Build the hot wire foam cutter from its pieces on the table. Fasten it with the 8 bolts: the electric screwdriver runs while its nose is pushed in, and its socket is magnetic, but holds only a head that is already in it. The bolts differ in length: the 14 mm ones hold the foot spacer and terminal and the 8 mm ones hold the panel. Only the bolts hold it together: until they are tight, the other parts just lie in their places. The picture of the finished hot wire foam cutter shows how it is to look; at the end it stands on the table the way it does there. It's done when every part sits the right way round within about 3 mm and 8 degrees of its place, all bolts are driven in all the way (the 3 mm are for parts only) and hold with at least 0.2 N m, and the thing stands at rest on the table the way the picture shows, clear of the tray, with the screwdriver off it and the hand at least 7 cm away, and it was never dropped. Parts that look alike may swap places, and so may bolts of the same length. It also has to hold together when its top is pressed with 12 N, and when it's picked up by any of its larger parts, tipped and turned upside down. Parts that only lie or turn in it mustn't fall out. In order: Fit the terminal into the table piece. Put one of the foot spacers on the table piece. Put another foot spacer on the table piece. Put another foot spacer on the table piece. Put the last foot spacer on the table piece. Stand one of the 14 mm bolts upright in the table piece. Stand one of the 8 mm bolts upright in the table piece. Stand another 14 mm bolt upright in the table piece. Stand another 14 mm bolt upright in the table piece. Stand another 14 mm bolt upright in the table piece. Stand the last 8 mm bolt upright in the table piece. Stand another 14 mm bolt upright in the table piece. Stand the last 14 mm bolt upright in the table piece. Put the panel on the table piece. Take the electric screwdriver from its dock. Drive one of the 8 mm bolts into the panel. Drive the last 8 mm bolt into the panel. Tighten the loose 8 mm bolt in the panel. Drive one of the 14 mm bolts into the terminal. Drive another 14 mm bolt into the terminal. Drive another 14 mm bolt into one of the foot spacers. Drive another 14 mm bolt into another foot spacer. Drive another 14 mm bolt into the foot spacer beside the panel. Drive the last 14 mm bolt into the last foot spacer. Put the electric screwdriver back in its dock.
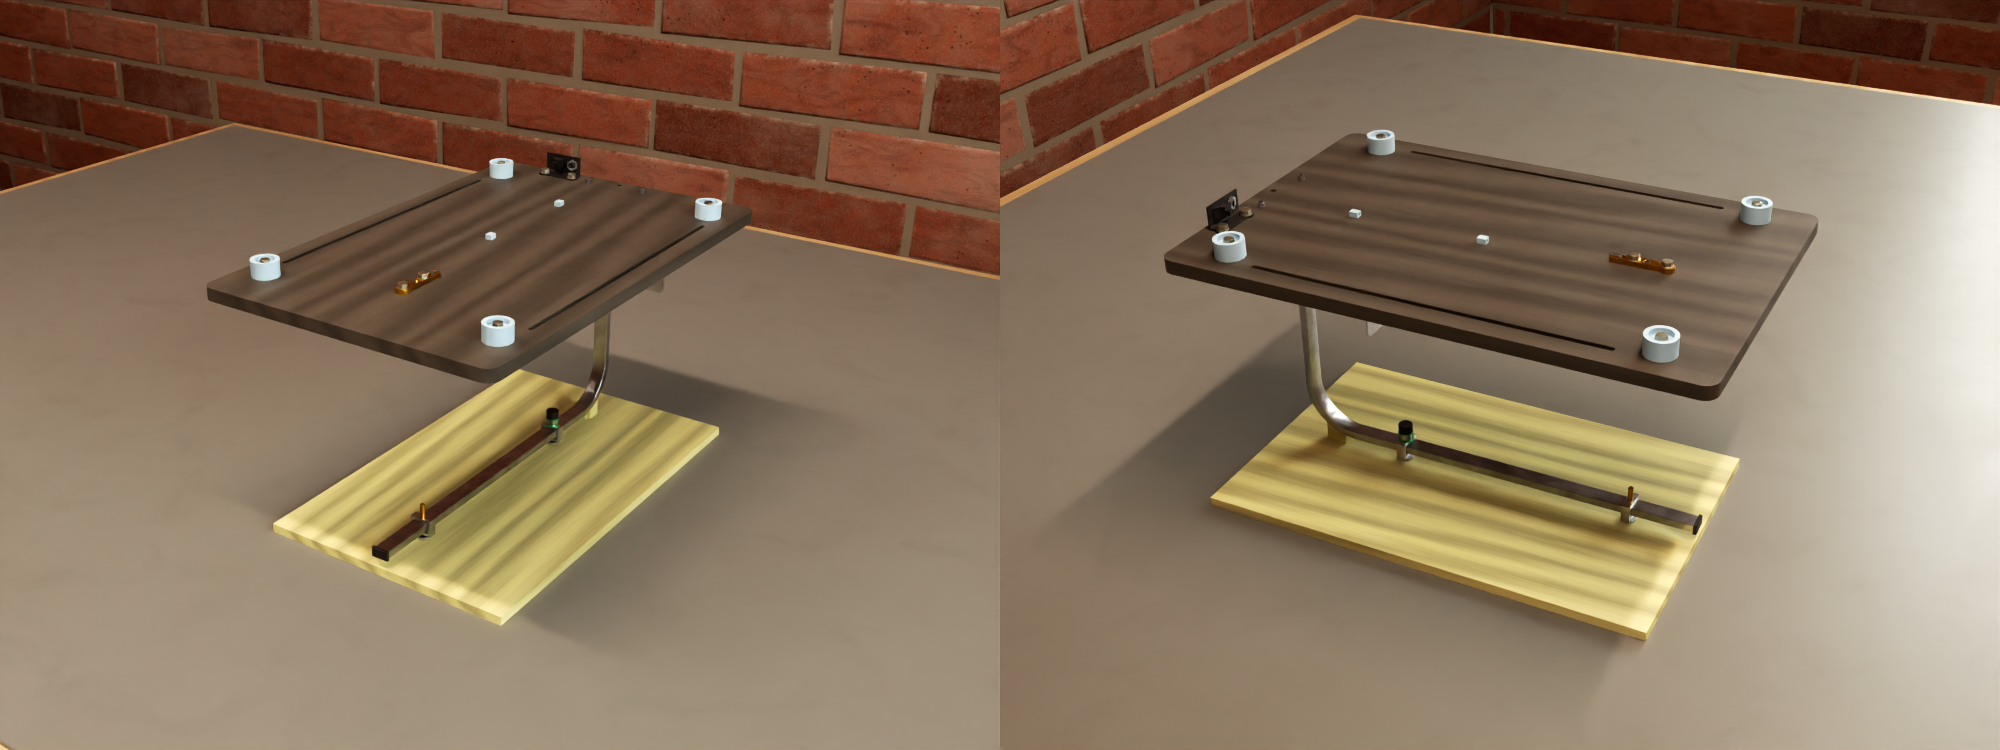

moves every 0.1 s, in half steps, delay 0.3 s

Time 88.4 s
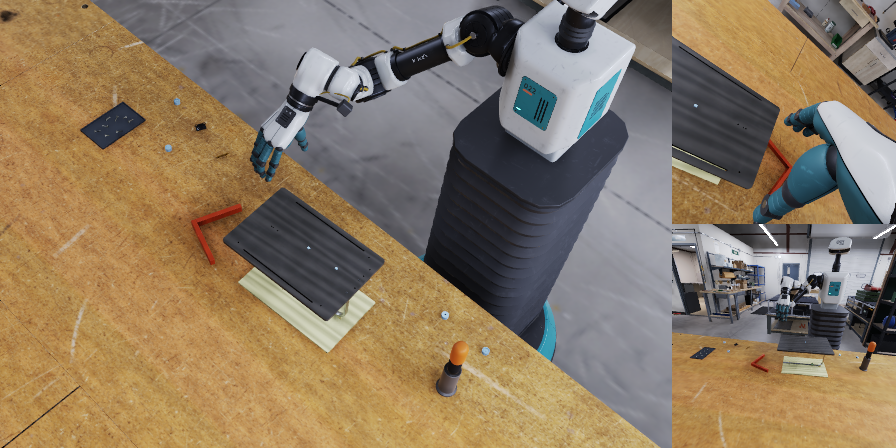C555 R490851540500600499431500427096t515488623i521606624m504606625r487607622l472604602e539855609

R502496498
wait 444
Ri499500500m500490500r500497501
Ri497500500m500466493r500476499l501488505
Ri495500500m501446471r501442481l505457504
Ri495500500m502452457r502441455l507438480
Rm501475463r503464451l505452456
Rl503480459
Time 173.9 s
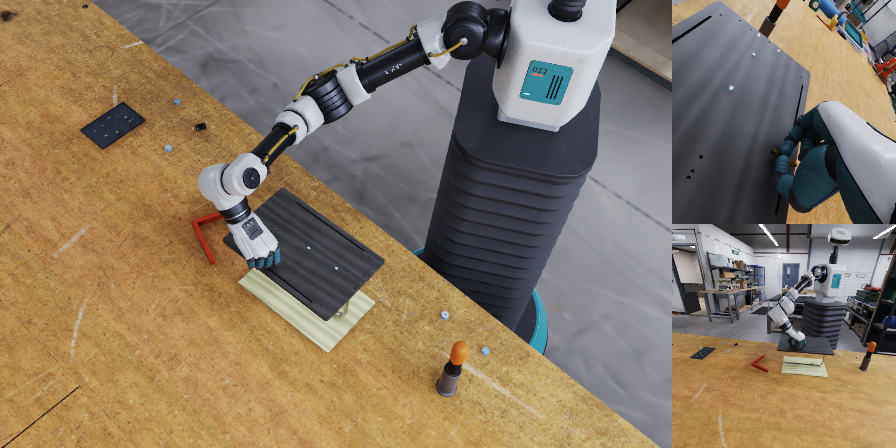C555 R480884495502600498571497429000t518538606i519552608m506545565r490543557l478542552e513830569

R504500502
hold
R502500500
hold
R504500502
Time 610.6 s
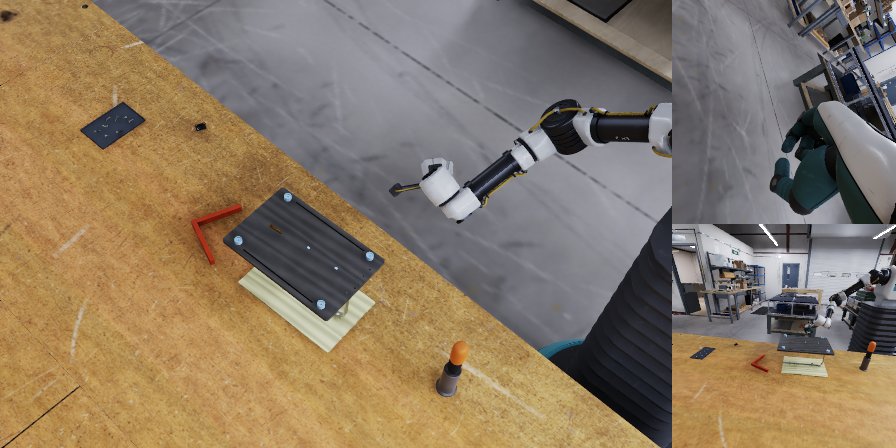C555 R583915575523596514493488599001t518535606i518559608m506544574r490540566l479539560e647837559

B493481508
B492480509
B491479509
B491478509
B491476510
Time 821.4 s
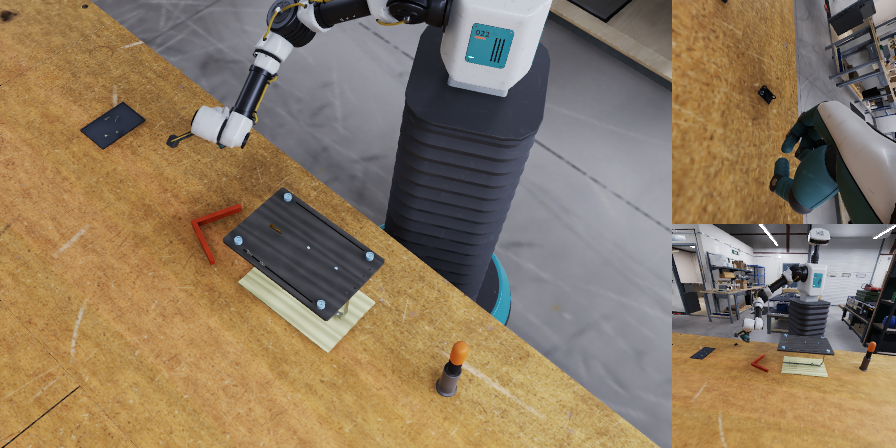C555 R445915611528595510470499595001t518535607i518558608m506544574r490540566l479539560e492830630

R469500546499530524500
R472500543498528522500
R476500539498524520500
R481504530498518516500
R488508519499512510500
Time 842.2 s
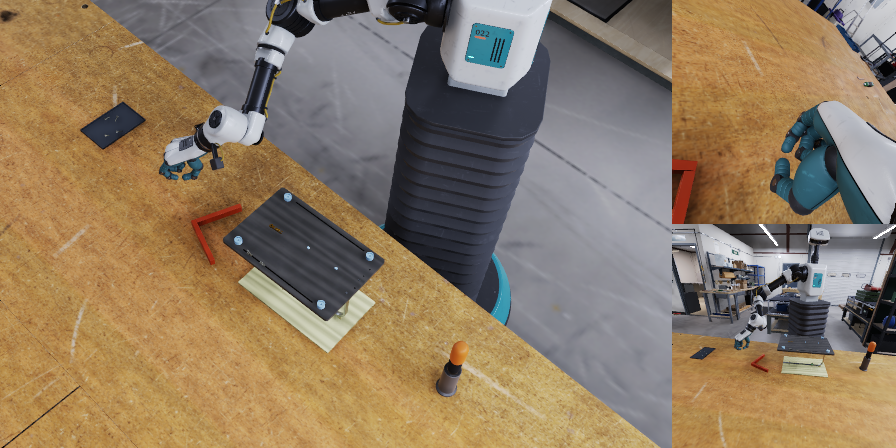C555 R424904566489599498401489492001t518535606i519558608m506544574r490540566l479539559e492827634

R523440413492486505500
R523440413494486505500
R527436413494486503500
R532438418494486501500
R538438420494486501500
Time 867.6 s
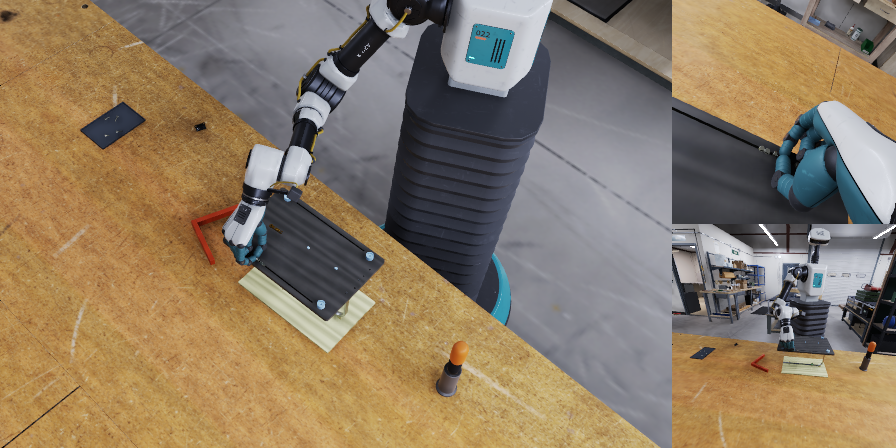C555 R474885497519596481435497424000t518539606i520552608m506543569r490541561l478540555e511854599

Rr500500502
hold
R502494500m500500502r500500502l500500501
R502490500m500500502
R502482500m500500502
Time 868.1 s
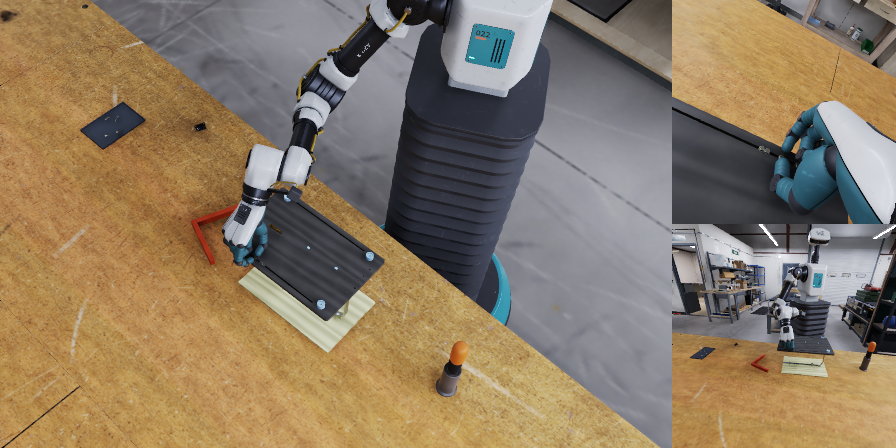C555 R474885497519596481435497424001t518535606i519559608m506543571r490541563l478540557e511854599

R502474500r500499501l501500501
R498466502r500499501
R495460507
R495466507r500500501l500499501
hold
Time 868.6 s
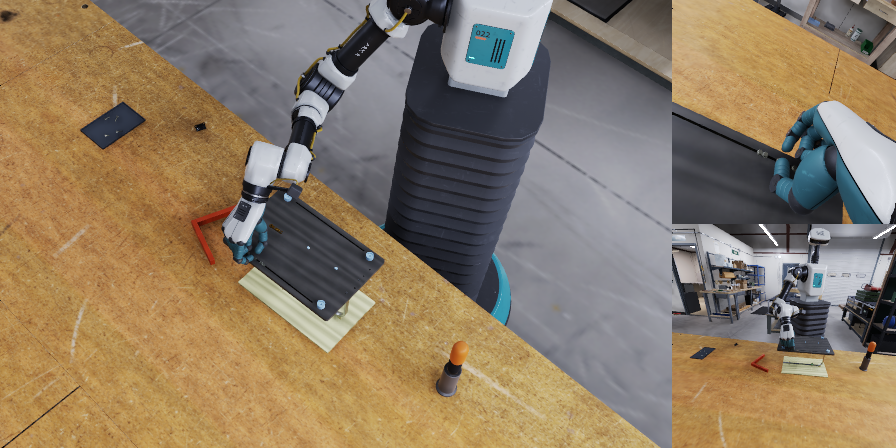C555 R474882497519596481435497424001t518535606i519559608m506543574r490540565l479540559e510854599

R502494502
hold
hold
hold
hold
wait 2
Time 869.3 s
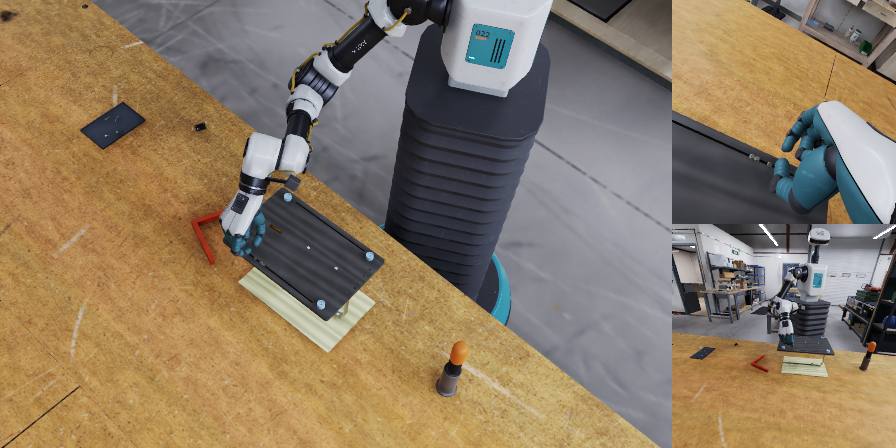C555 R473877498519596481435497424001t518535606i519559608m506543574r490540566l479539560e506851600

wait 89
R500488504i500499500
R495460513504506498500t500503499i500497499m500500499r500500498l500500499
R488438523508516495500t500505497i501495497m500500497r500500497l501500497
R482442536509524491500t499500500i499500500m500500501r499500500l501500500
R479464548513530489500i499502501r500500502l500500501
R476484555515534488500r500500502
R476494555515536490500t500499501
R476502555513536493500
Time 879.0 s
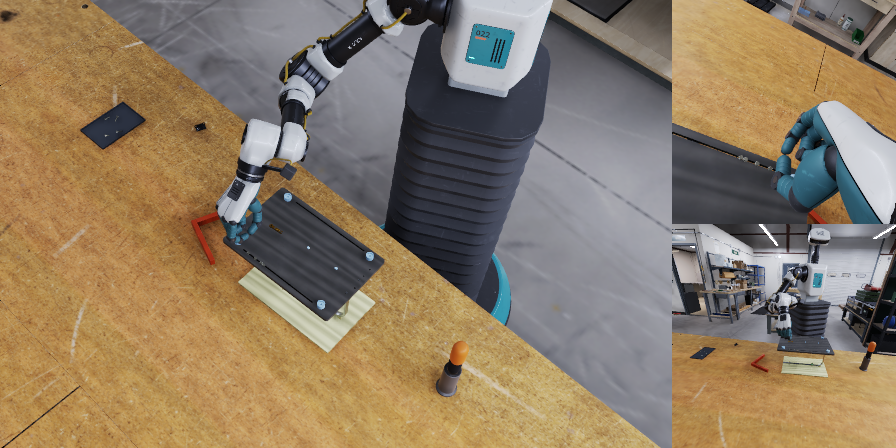C555 R471868502520596483429503430000t518538605i519556606m506543572r490540564l479539558e499845603

R476512555513534493500
R476522557514534495500
R476528557514536497500
R478538557512538497500
R476546555512536499500
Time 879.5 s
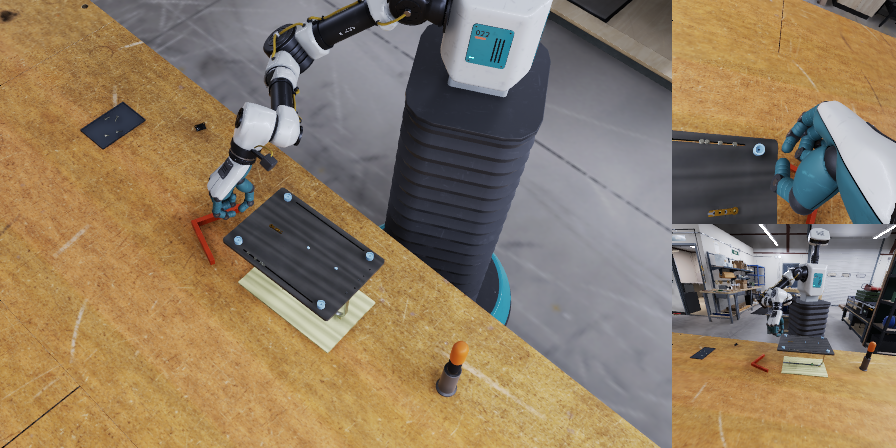C555 R464868517524596487412516456000t517536607i518558608m506543574r490540566l478539559e491835612

R476558557512536501500
R476566557512536503500
R476572555512536503500
R476578555511536505500
R477584553511534505500
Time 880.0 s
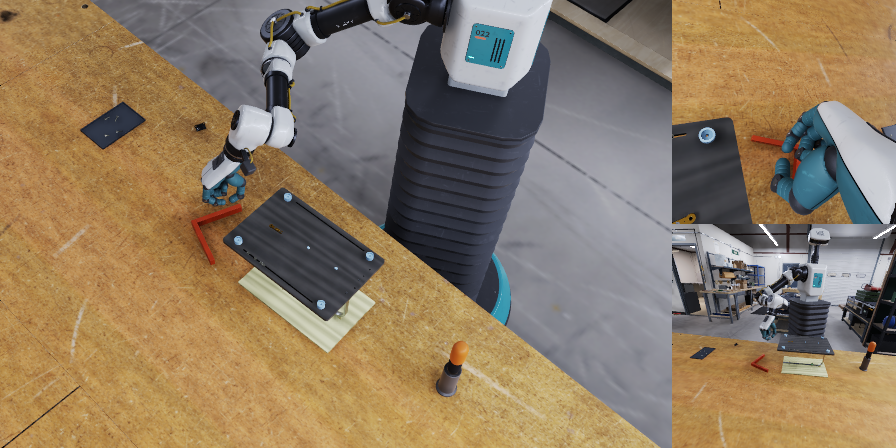C555 R458879531523597490403522488000t517536607i518558608m506543574r490540566l478539559e490831619

R483586548509530505500
R488576539507524505500
R493560529505518506500
R496544519505512506500
R499534512504508504500
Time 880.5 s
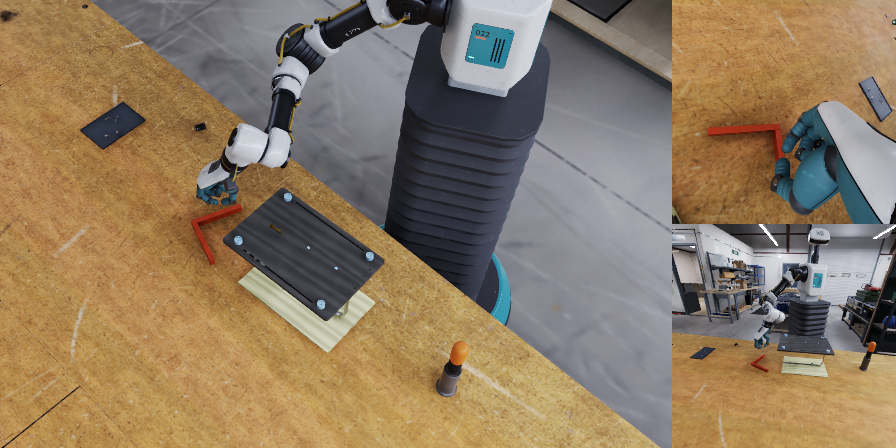C555 R451900545518598492404519519000t517536607i518558608m506543574r490540566l478539559e499843619

hold
R500502500
hold
R502498500
hold
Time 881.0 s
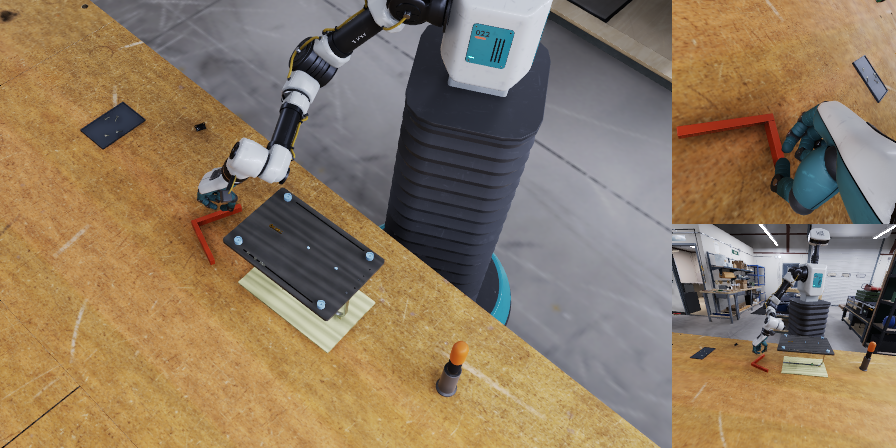C555 R450911550514599494406515529000t517536607i518558608m506543574r490540566l478539559e506850617

hold
B499498500
B497495500
B495492500
B493489500
B491485500
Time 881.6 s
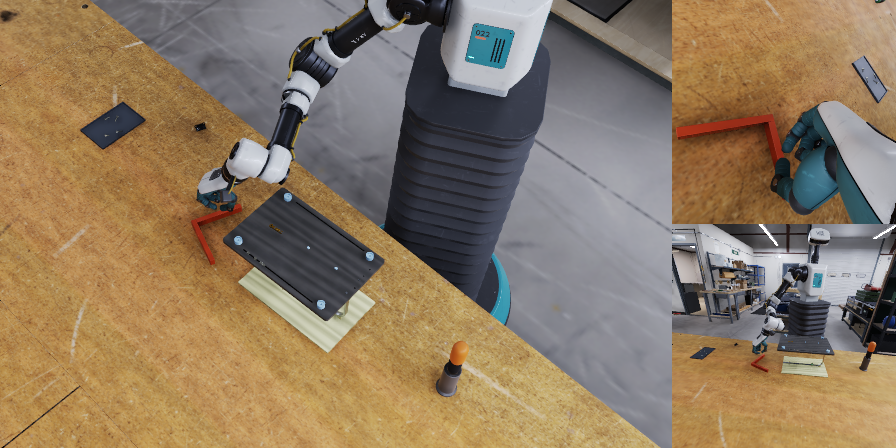C555 R449911550514599494406515529000t517536607i518558608m506543574r490540566l478539559e506850617

B490481500
B488478500
B486476500
B484473500
B483470500
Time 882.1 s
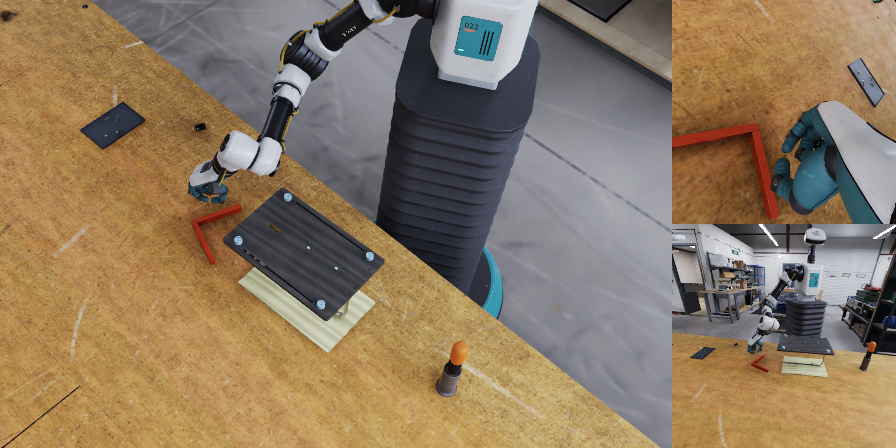C555 R443911556514599494406515529000t517536607i518558608m506543574r490540566l478539559e500850622

B482468500
B481467500
B479465500
B479464500
B479463500
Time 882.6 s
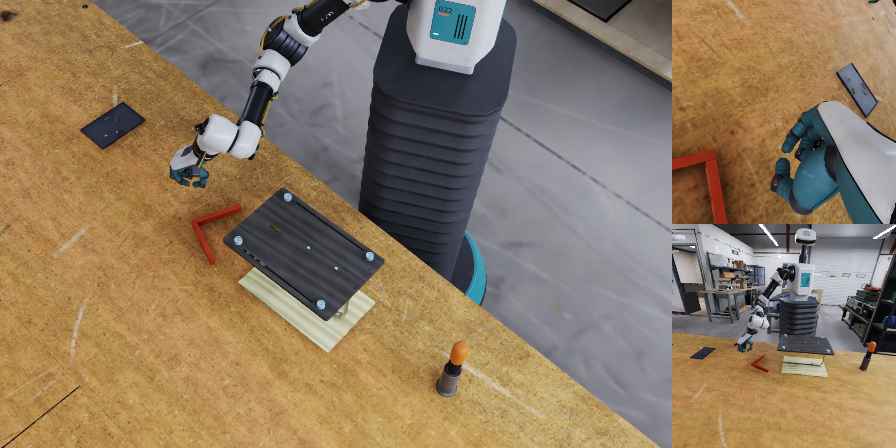C555 R430911569514599494406515529000t517536607i518558608m506543574r490540566l478539559e487850634

B478462500
B478462500
B478462500
B479463500
B479464500
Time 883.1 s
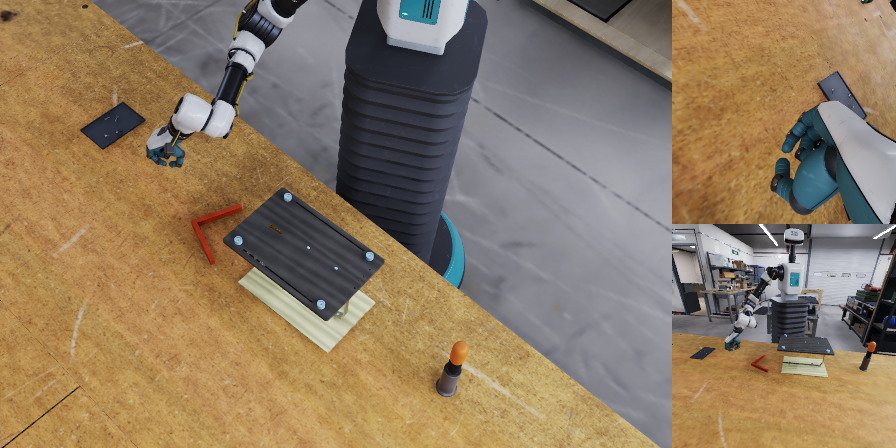C555 R413911585514599494406515529000t517536607i518558608m506543574r490540566l478539559e471850650

B480465500
B480466500
B481468500
B483471500
B485473500
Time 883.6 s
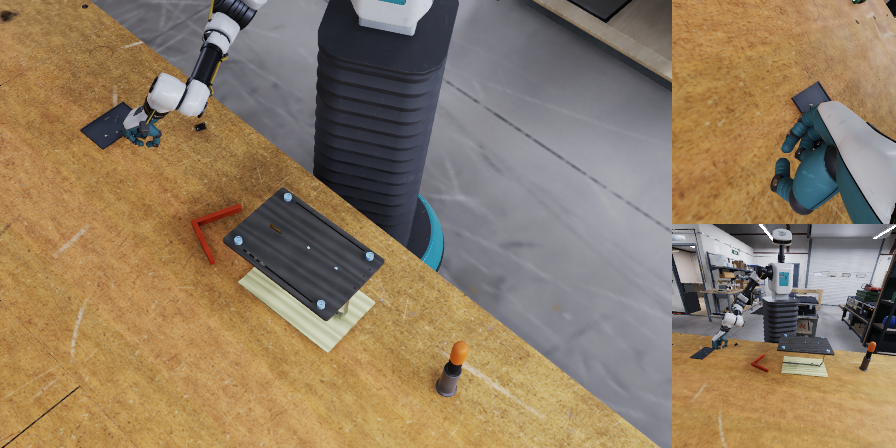C555 R397911600514599494406515529000t517536607i518558608m506543574r490540566l478539559e455850666

B486475500
B487478500
B489482500
B491485500
B494488500
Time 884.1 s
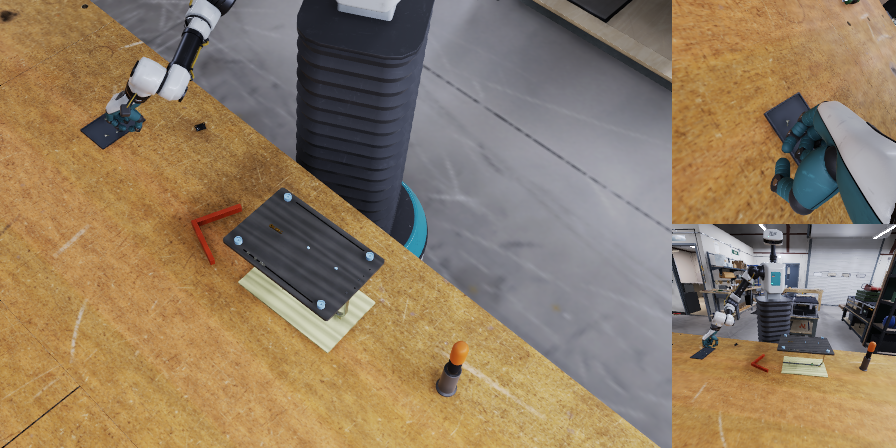C555 R384911612514599494406515529000t517536607i518558608m506543574r490540566l478539559e442850678

B495492500
B497495500
hold
hold
hold
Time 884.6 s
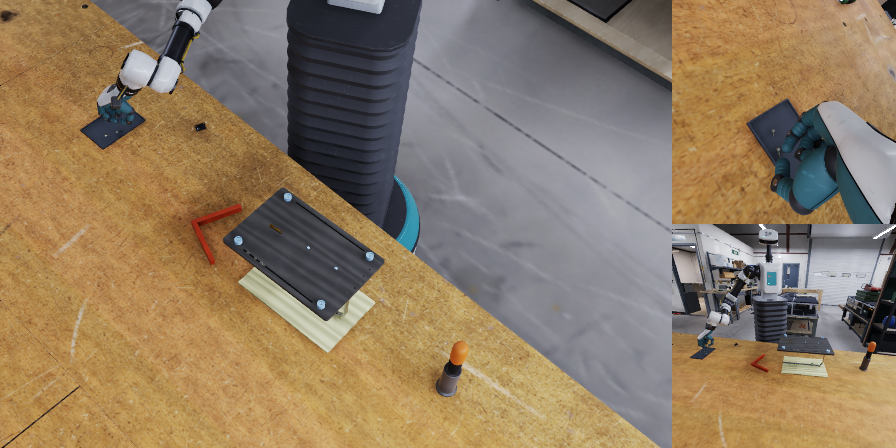C555 R379911618514599494406515529000t517536607i518558608m506543574r490540566l478539559e435850684

hold
hold
hold
hold
hold
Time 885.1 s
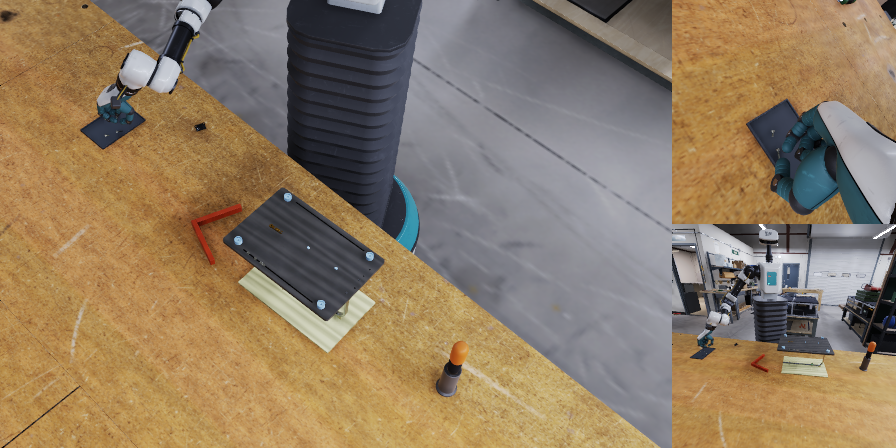C555 R379911618514599494406515529000t517536607i518558608m506543574r490540566l478539559e435850685

hold
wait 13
R496502519502510504500
R486508542507524507500
R480512558509532511500
R478512561508534515500
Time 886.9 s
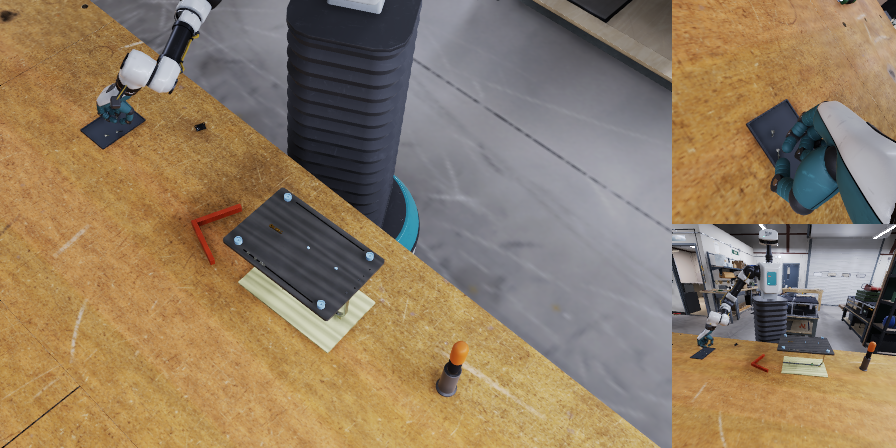C555 R378911618514599494406515530000t517536607i518558608m506543574r490540566l478539559e435850685

R482514556508530515500
R485514550507526513500
R490514537507520509500
R495516525505512508500
R499516512502506504500
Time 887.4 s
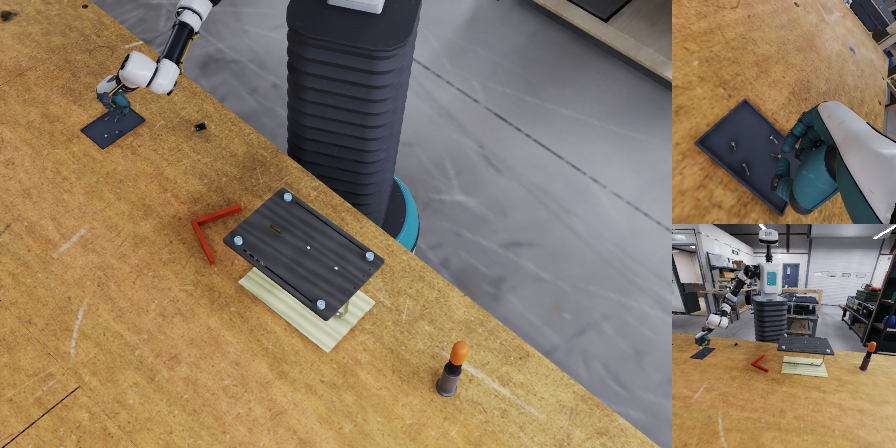C555 R373915632503600498416503554000t517536607i518558608m506543574r490540566l478539559e436850687

R501516506
R500508500500502502500
hold
R502498498
hold
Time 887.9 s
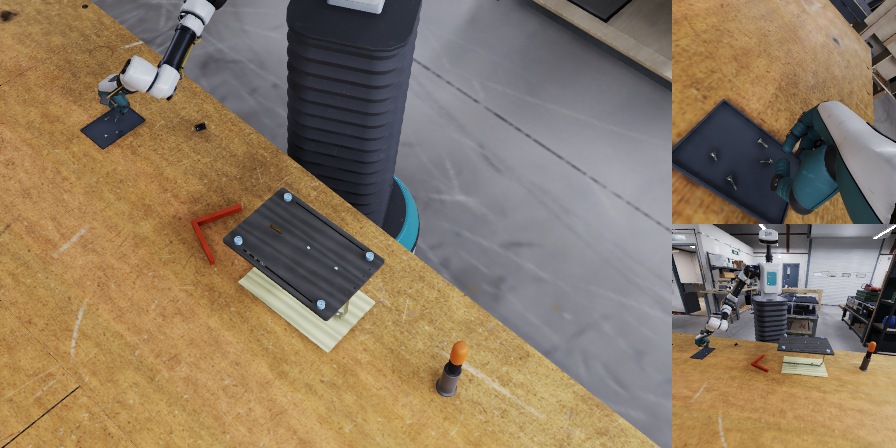C555 R372920637499600501420498560000t517536607i518558608m506543574r490540566l478539559e438852686

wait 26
R502500500t500498500i500502500
R500510498
R498518498500502498500
R496522496500504498500
R498522496
R502520498
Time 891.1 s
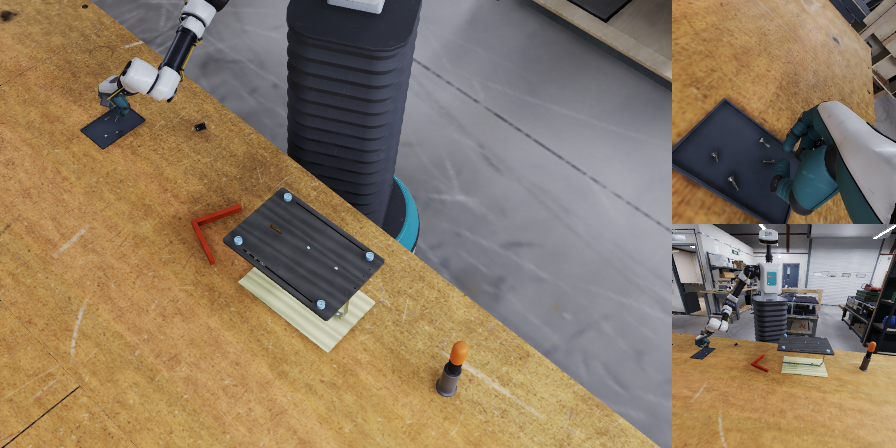C555 R371921637498600501421498561002t517535606i518560608m506543574r490540566l478539559e439853685

R502514500
R502508500
R502504500
hold
hold
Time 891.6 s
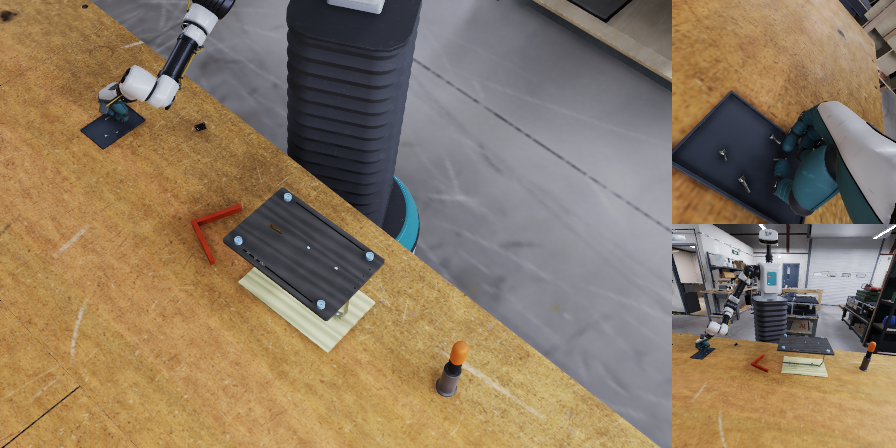C555 R371927637499600501422499562003t517534606i518560608m506543574r490540566l478539559e441855681

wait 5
R502498500
hold
R502500500
hold
R502496500
hold
hold
hold
hold
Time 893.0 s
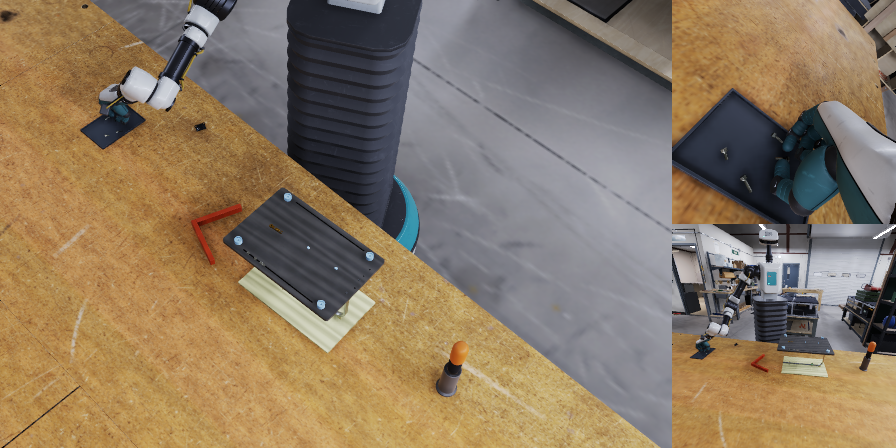C555 R371928637499600501422499562003t517534606i518560608m506543574r490540566l478539559e441855680

hold
Rt500501500i500499500
R504498498t500505500i500495500
hold
Ri500495500
R502496500i500495500
hold
Rt500503500i500497500
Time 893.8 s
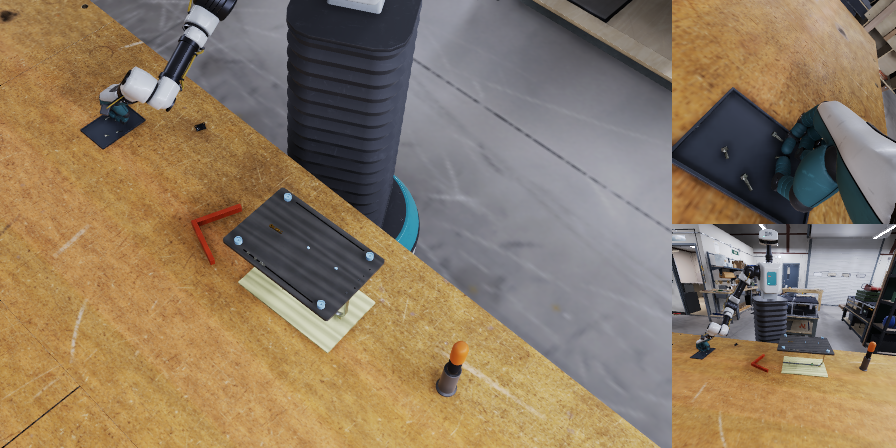C555 R371928637499600501422499562000t517538606i519556608m506543574r490540566l478539559e441855680

Rt500504500
Rt500500499i500498499
Rt501500498i501497498m500500498r500500498l501500498
Rt501502498i501496498m500500497r500500497
Rm500500497r500500497l501500497
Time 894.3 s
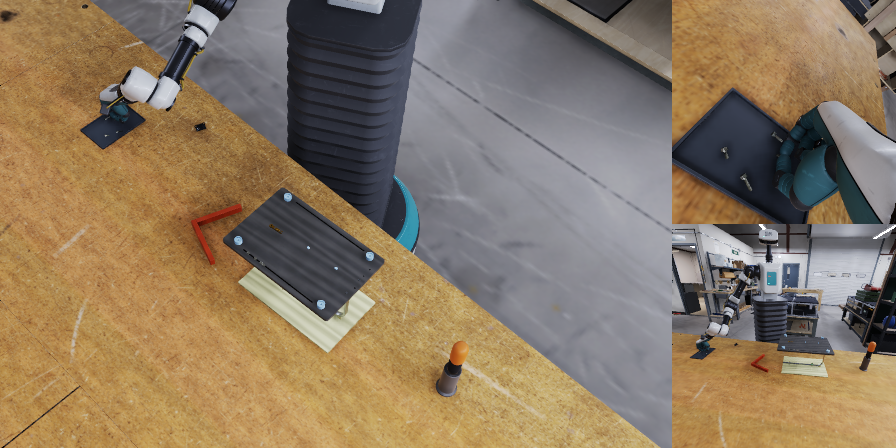C555 R371928637499600501422499562000t517540607i519553609m506543574r490540566l478539559e441855680

Rm500500497r500500497
Rr500501498l500501498
Rm500501498r500501498
hold
hold
hold
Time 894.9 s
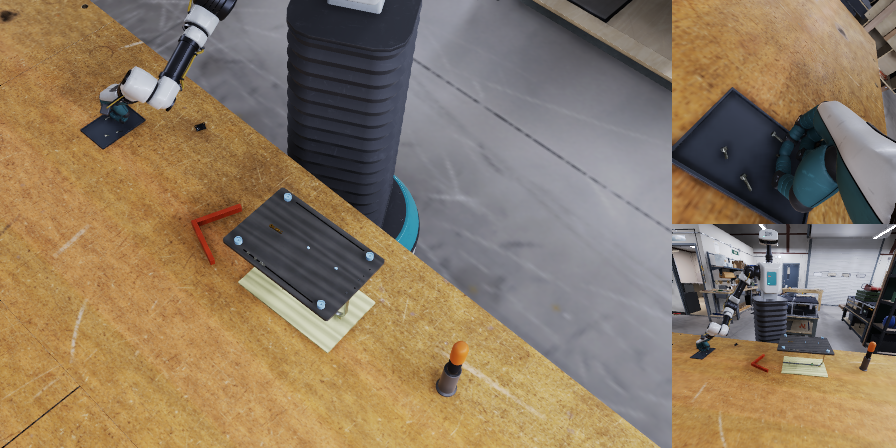C555 R371928637499600501422499562000t518539606i519552608m506543569r490541561l479540555e441855680

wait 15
R507488491500498500500
R525464473502492498500
R543444453501484494500t500502499
R560438437501480494500
R565444431503478494500
R567448427501478494500
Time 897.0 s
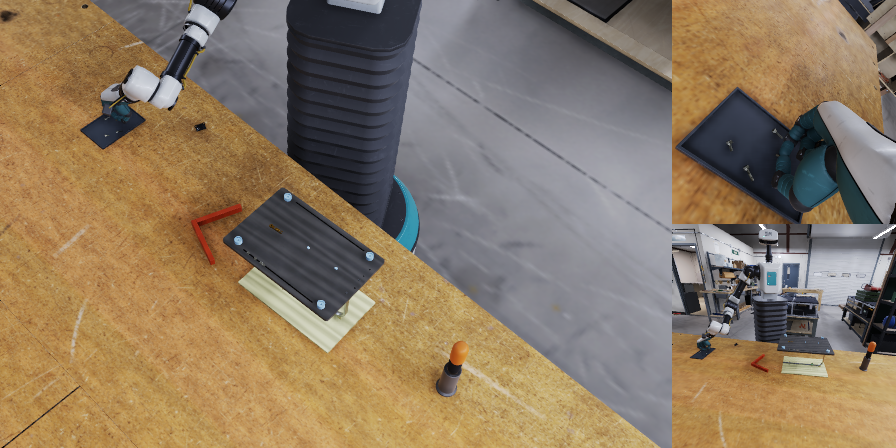C555 R374924633500600501419499559000t518539606i519552608m506544569r490541561l479540555e441855681

R561452431501480492500
R552460440501484494500
R541468453502486496500
R533476466500490498500
R524482475500494498500i500497498
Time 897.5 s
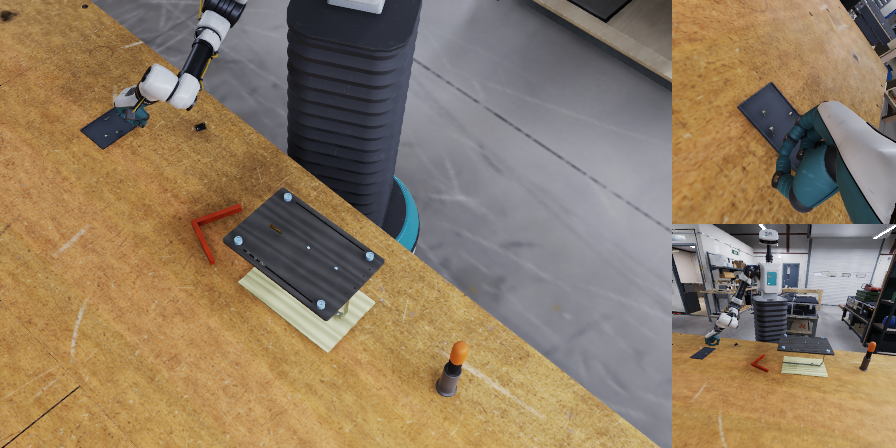C555 R389911617505600503410503544000t518539606i519552608m506544569r490541561l479540555e446858677

R513490487
R506494495
hold
hold
hold
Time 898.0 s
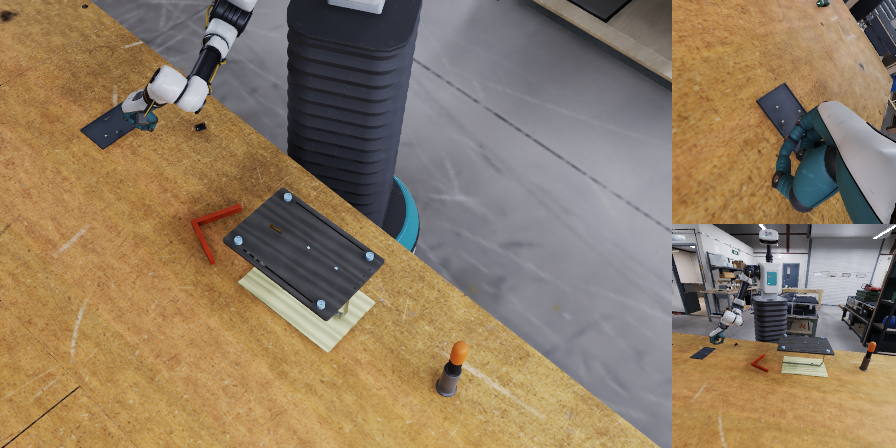C555 R395907610507600503408505538000t518539606i519552608m506544569r490541561l479540555e451861671

hold
B499499506
B497497516
B495496528
B493494539
B491492549
B489490557
B488489564
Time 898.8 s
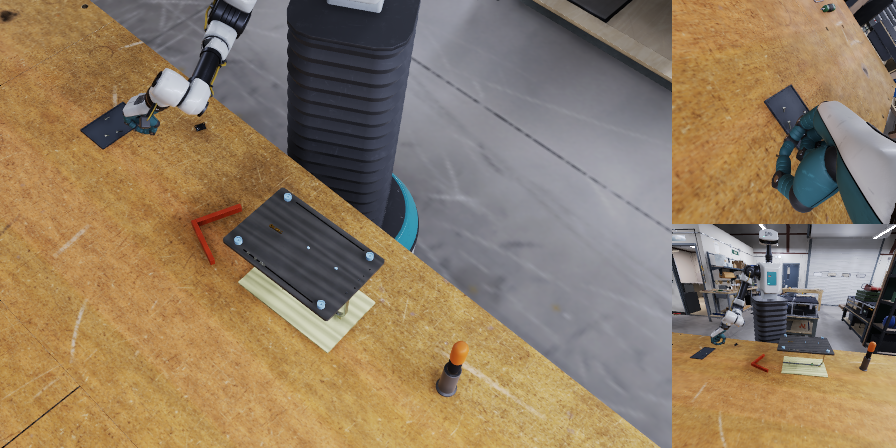C555 R397907605506600504406505534000t518539606i519552608m506544569r490541561l479540555e450861669

B488488571
Rt500502500 B487488575
B486487578
B486487579
R502498502498498500500t500502499 B487487578
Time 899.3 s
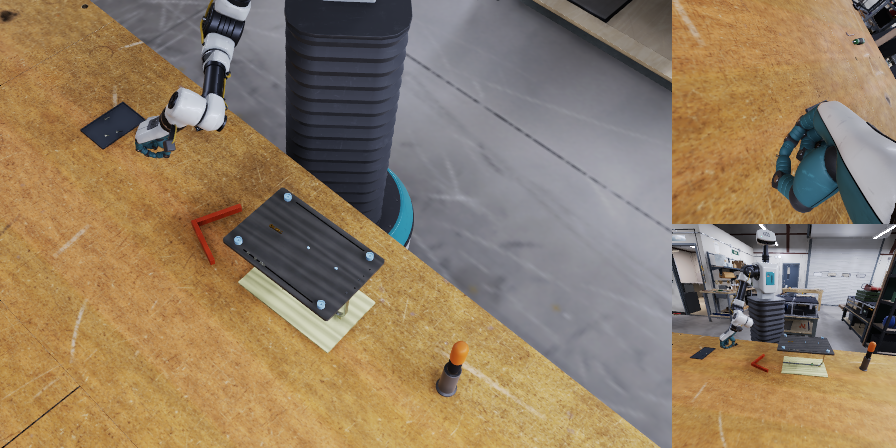C555 R409907584505600505401505513000t518539606i519552608m506544569r490541561l479540555e446861658

B487487576
B487488572
B488489565
R502496500 B490491558
B491492550
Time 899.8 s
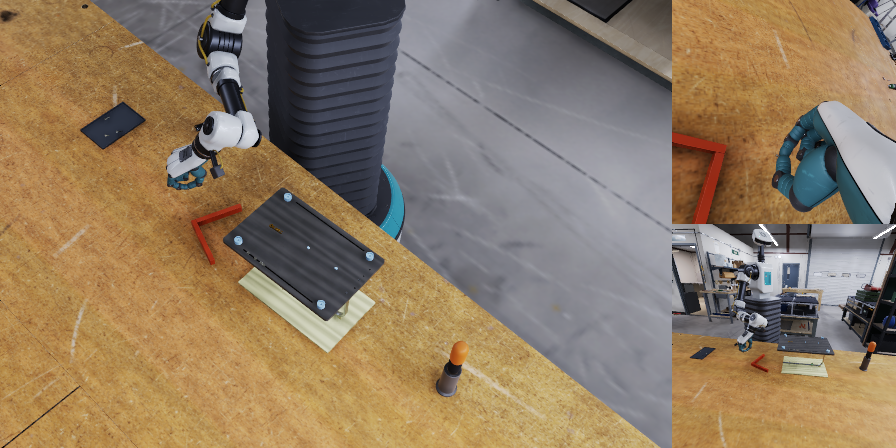C555 R431907561504600506402505483000t518539607i519552608m506544569r490541561l479540555e446861643

B493494540
B495495528
B497497517
hold
hold
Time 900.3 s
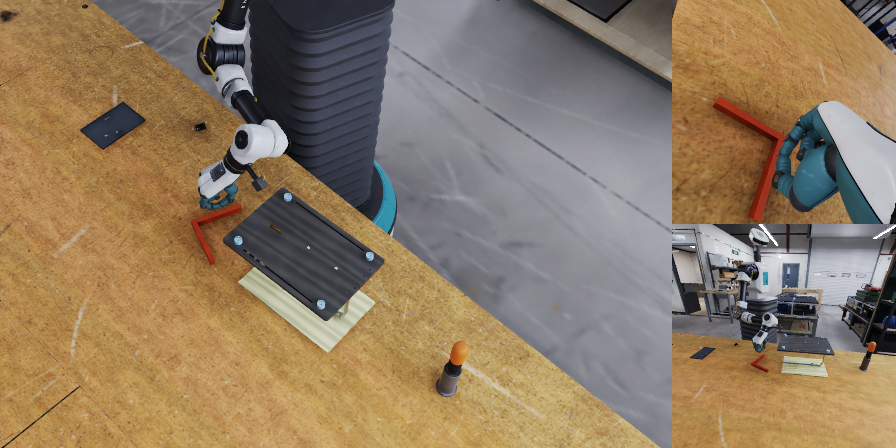C555 R450907548503600506407505463000t518539607i519552608m506544569r490541561l479540555e448861632

hold
hold
hold
hold
hold
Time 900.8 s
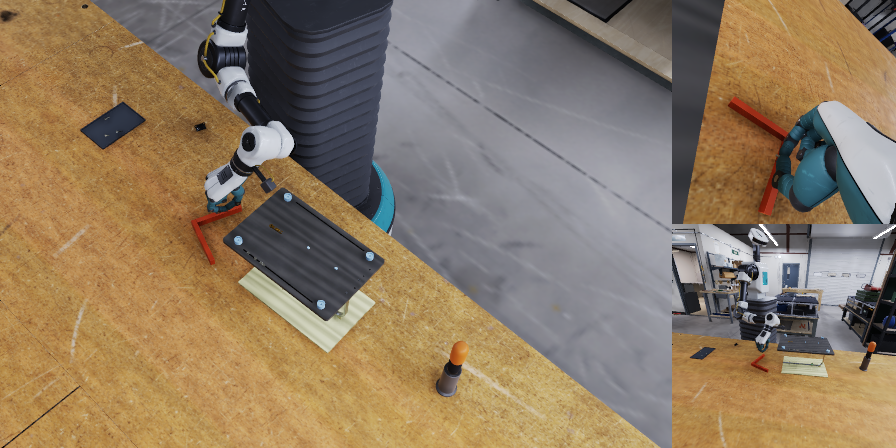C555 R454907547502600506408505460000t518539607i519552608m506544569r490541561l479540555e448861630

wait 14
R502494502
R506480499500498500500
R514460499500496500500
R528434495498492500500
R542418494498488498500
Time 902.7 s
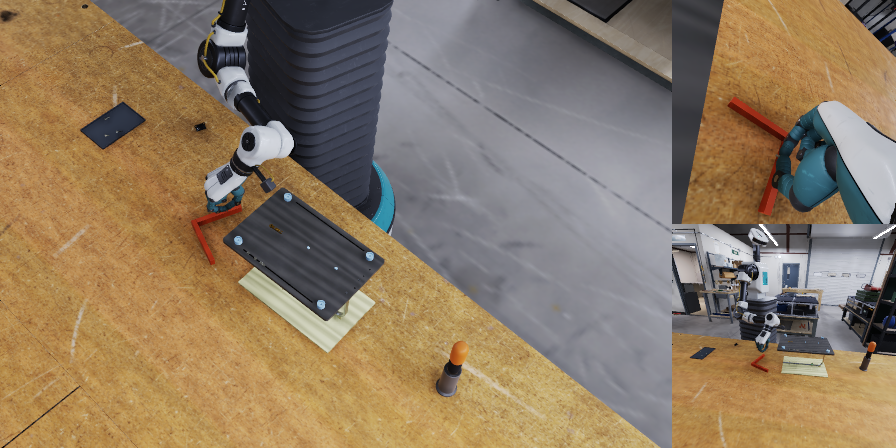C555 R454906547502600506408505460000t518539607i519552608m506544569r490541561l479540555e448861630

R551410489498486498500
R555412486500484498500
R558416482498482500500
R564424481496480500500
R574434480496478500500
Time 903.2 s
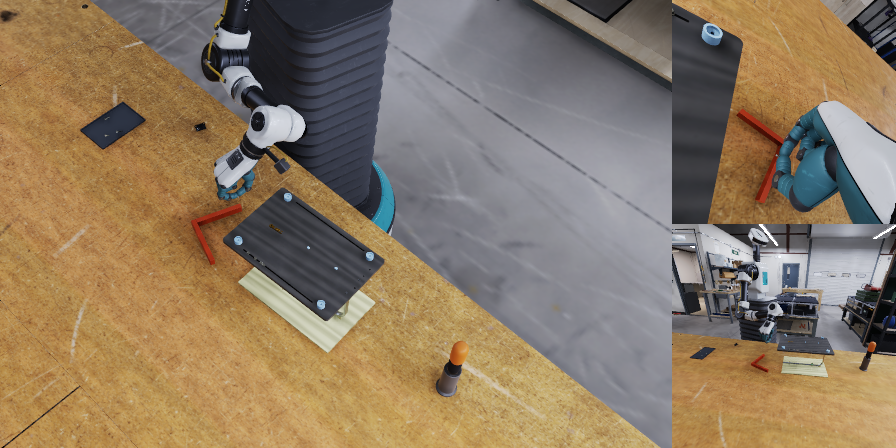C555 R462889545503600505413505452000t518539607i519552608m506544569r490541561l479540555e451861627

R584448479496476500500
R592470474494474503500
R594494472492474503500
R582520477494478503500
R565534485494482503500
